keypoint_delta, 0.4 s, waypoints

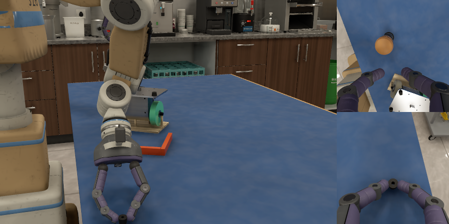R -84 356 581, 13 73 -67, -98 0 -20, 12, tips 0 -14 146, 0 14 146. L -194 109 1389, 1 100 0, 99 -1 10, 26, tips 0 22 146, 0 -21 147. Base. Camera 1139, 0 27 96, 100 0 0

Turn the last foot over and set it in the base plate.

R509470455470551582493551587t500503499i500495498 L500500499504499502495500501t500500500i500500500 B500500500
